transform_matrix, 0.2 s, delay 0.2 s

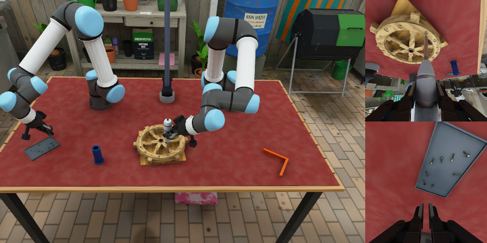R 422 -595 85, -29 23 -93, -40 -91 -10, 10. L 545 20 210, -45 -62 -64, 81 -59 1, 37. Camera 1388 25 1001, -76 5 -65, 3 100 4
right matrix: 0.870 -0.395 -0.295 0.422 -0.338 -0.913 0.228 -0.595 -0.359 -0.099 -0.928 0.085; gripper: 0.010
left matrix: 0.382 0.810 -0.445 0.545 0.518 -0.587 -0.622 0.020 -0.765 0.007 -0.644 0.210; gripper: 0.037

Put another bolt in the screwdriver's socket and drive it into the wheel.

right matrix: 0.798 -0.543 -0.261 0.418 -0.519 -0.840 0.161 -0.604 -0.306 0.007 -0.952 0.054
left matrix: 0.382 0.809 -0.446 0.545 0.518 -0.587 -0.622 0.020 -0.765 0.007 -0.643 0.211; gripper: 0.027
